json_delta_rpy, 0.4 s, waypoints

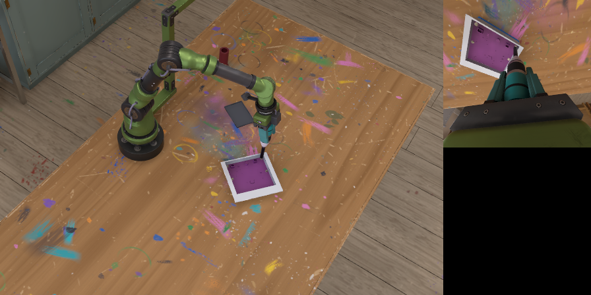R 414 185 180, 19 1 -98, -4 100 0, 39. Camera 841 -889 1657, -29 51 -81, 83 56 6

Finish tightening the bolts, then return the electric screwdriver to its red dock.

{"arm": {"position": {"x": -21.0, "y": 21.9, "z": 23.9}, "rotation": {"roll": -0.2, "pitch": -1.8, "yaw": 0.0}, "grip": 0.31}}
